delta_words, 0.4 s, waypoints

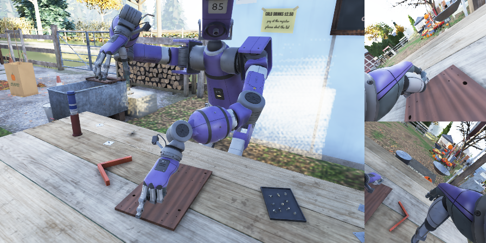R -237 156 897, 0 100 0, -57 0 -82, 96, tips 15 -12 123, 21 106 124, 4 106 125, -13 107 122. L -82 474 585, -7 99 -15, 42 17 89, 0, tips 33 -78 94, 28 -105 124, 5 -40 64, -10 -38 59. Base. Camera 498, 0 35 94, 100 0 0

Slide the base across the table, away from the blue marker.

R down 1 L down 2t500500500i501496498m500500500r500500501 B500500500
